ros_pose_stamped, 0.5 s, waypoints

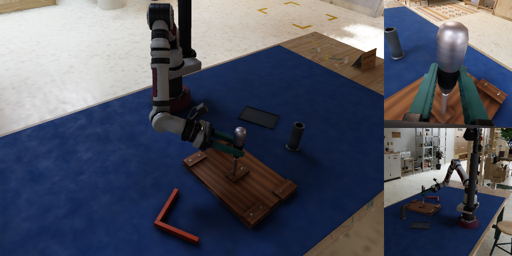R 502 -57 149, 62 71 -34, 75 -66 -2, 29. Camera 923 -510 741, -63 42 -65, 55 83 1
pose: {position: {x: 0.5022, y: -0.0570, z: 0.1491}, orientation: {x: -0.748, y: -0.329, z: -0.522, w: 0.243}}
gripper: {position: 0.0290}

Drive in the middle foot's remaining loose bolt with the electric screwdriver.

pose: {position: {x: 0.5420, y: -0.0920, z: 0.1485}, orientation: {x: -0.779, y: -0.210, z: -0.441, w: 0.393}}
gripper: {position: 0.0000}
